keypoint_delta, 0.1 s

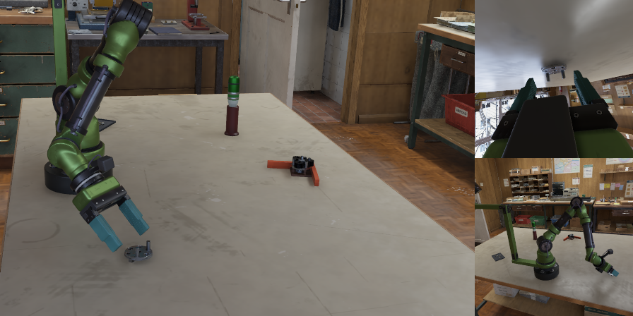R -191 591 1146, 65 67 -36, 49 0 87, 77. Camera 633, 2 34 94, 100 -5 0

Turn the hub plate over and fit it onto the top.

R500500500502500504497500496
